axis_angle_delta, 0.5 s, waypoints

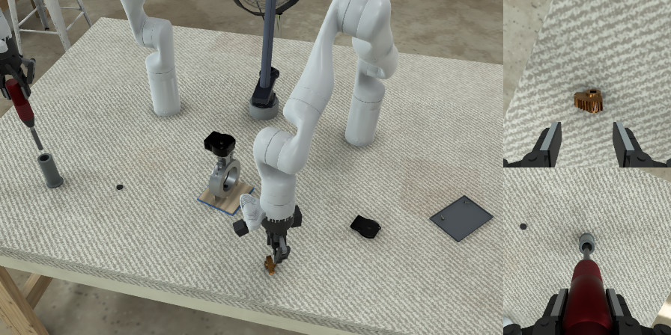R 470 -524 328, 1 0 -100, 33 -94 1, 35. L 613 158 90, 0 0 -100, -88 -47 0, 48. Camera 1250 253 989, -69 -16 -70, -23 97 0

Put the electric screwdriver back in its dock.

right position: 0.1 -0.1 -1.0; rotation: -0.85 -0.51 0.13 0.3; gripper: 2.4
